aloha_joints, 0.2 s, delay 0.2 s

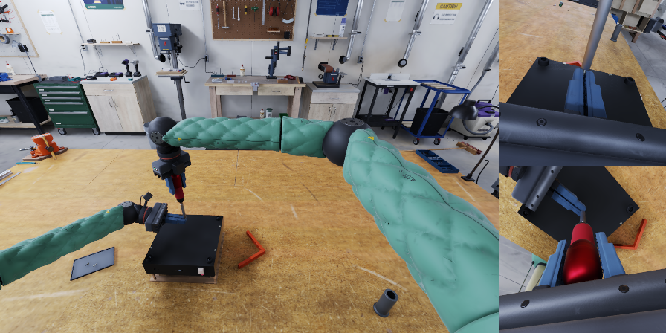R joints 90 3 -92 84 -91 88 28, 741 258 1110, 1 -1 -100, 80 -60 1, 35. L joints 43 58 -64 91 -26 58 -101, 742 268 949, 0 -99 -16, -100 0 0, 1. Torso joints 798. Camera 156 8 1577, 84 0 -54, 1 -100 0
[0.759, 1.008, -1.114, 1.583, -0.459, 1.019, -1.765, 0.01, 1.574, 0.053, -1.612, 1.469, -1.582, 1.530, 0.494, 0.31, 0.798]

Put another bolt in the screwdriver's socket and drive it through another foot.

[0.760, 1.008, -1.113, 1.584, -0.459, 1.018, -1.763, 0.00, 1.573, 0.054, -1.609, 1.469, -1.581, 1.527, 0.562, 0.22, 0.798]
